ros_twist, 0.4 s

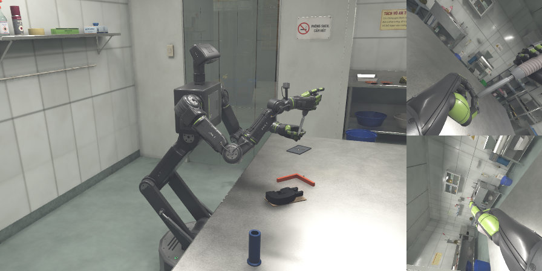R 601 10 454, 21 94 27, 96 -15 -23, 0, tips 65 95 80, 22 54 83, 5 52 82, -12 49 80, -30 55 81. L 552 -10 240, 45 -89 -8, -89 -46 7, 0, tips 18 -41 106, 19 -53 108, 7 -45 62, -10 -43 56, -22 -41 51. Base. Camera 695 -1679 749, -35 89 -30, 93 36 -2

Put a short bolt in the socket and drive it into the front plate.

right_twist: {linear: {x: 0.001, y: 0.001, z: 0.000}, angular: {x: 0.00, y: 0.00, z: 0.00}}
right_gripper: {position: 0.000}
right_thumb: {thumb_x: 0.000, thumb_y: 0.000, thumb_z: 0.000}
right_index: {index_x: 0.000, index_y: 0.000, index_z: 0.000}
right_middle: {middle_x: 0.000, middle_y: 0.000, middle_z: 0.000}
right_ring: {ring_x: 0.000, ring_y: 0.000, ring_z: 0.000}
right_little: {little_x: 0.000, little_y: 0.000, little_z: 0.000}
left_twist: {linear: {x: -0.002, y: -0.001, z: 0.002}, angular: {x: -0.09, y: 0.07, z: -0.37}}
left_gripper: {position: 0.000}
left_thumb: {thumb_x: 0.000, thumb_y: 0.000, thumb_z: 0.000}
left_index: {index_x: 0.000, index_y: 0.000, index_z: 0.000}
left_middle: {middle_x: 0.000, middle_y: 0.000, middle_z: 0.000}
left_ring: {ring_x: 0.000, ring_y: 0.000, ring_z: 0.000}
left_little: {little_x: 0.000, little_y: 0.000, little_z: 0.000}
cmd_vel: {linear: {x: 0.000, y: 0.000}, angular: {z: 0.000}}
